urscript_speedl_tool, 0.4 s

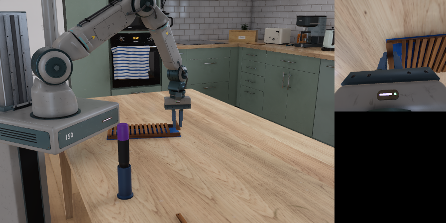R 43 466 1478, 1 100 0, -99 1 -12, 17. Base. Camera 513, 0 27 96, 100 0 0

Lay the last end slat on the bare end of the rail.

speedl(in_tool([-0.001, 0.000, 0.017, 0.00, 0.00, 0.00]), a=5)
rq_move(224)
set_base([0.000, 0.000, 0.000])
